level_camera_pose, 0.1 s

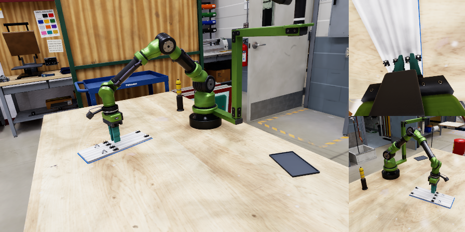R -298 428 972, 0 100 0, 64 0 -77, 18. Camera 473, -3 33 94, 100 8 0
R425607493500600500564500423018

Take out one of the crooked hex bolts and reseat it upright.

hold
